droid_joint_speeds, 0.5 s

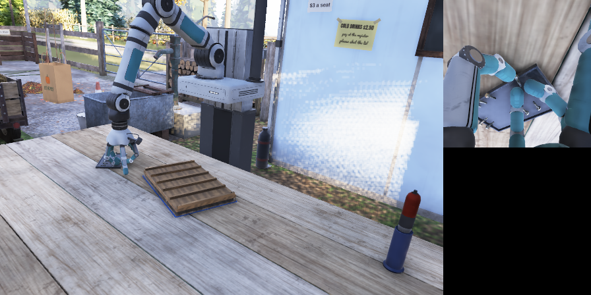R joints 0 51 106 0 23 44, 556 1 769, 0 0 -100, 73 -69 0, 19, tips 0 -17 132, 111 -36 131, 10 14 133, -11 14 132, -113 -37 129. Torso joints 715. Base. Camera 1206 1059 1293, -72 -60 -34, -65 75 5

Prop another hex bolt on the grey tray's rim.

[0.02, 0.01, -0.03, 0.00, 0.02, -0.02, 0.88, 0.000, 0.000, 0.000, 0.000, 0.000, 0.000, 0.000, 0.000, 0.000, 0.000, 0.000, 0.000, 0.000, 0.000, 0.000, 0.000, 0.000, 0.000, 0.000]
